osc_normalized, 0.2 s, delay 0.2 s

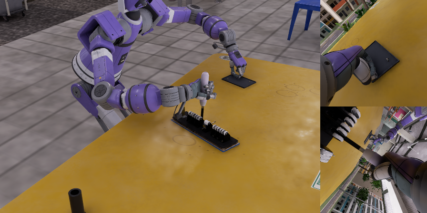R 659 -178 168, 87 49 -8, -50 87 -4, 0, tips 35 64 102, 20 40 65, 6 39 65, -10 37 58. L 521 323 -2, 0 0 -100, -90 43 0, 0, tips 18 -41 105, 19 -54 107, 6 -45 63, -10 -43 56. Base. Camera 1275 -1522 905, -49 73 -48, 84 54 -3

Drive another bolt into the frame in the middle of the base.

[0.002, 0.000, 0.000, 0.000, 0.000, 0.000, 1.00, 0.000, 0.000, 0.000, 0.000, 0.000, 0.000, 0.000, 0.000, 0.000, 0.000, 0.000, 0.000, 0.000, 0.000, 0.000, 0.000, 0.000, 0.000, 1.00, 0.000, 0.000, 0.000, 0.000, 0.000, 0.000, 0.000, 0.000, 0.000, 0.000, 0.000, 0.000, 0.000, 0.000, 0.000]
